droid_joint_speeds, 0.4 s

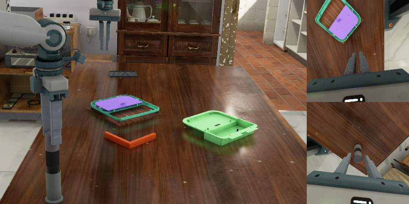R joints 57 94 -71 123 -95 77 1, 379 -536 190, 0 0 -100, 48 -88 0, 52. L joints 82 64 -84 129 -94 91 -27, 461 321 234, -1 0 -100, -100 2 1, 13. Torso joints 762. Base. Camera 574 -1575 654, 5 94 -33, 100 -4 4

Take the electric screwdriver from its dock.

[-0.18, -0.11, -0.14, -0.11, -0.20, -0.26, 0.04, 0.60, 0.00, 0.00, 0.00, 0.00, 0.00, 0.00, 0.00, 0.90, 0.000, 0.000, 0.000, 0.000]
